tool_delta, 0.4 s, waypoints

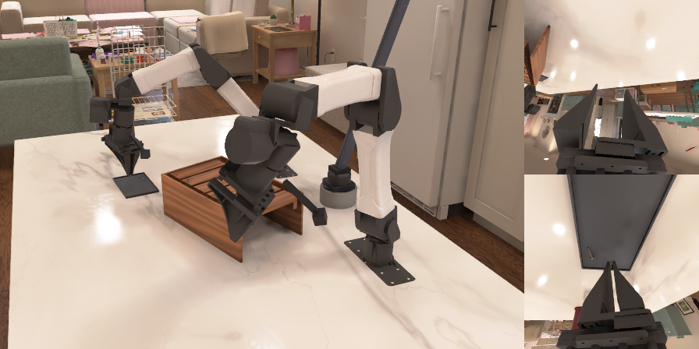R -390 653 1539, -18 97 16, -68 -1 -73, 6. L -38 486 882, -56 80 19, -33 0 -95, 45. Camera 1443, 0 40 92, 100 0 0

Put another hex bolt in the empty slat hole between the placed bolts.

R504501513503500511496 L500500500
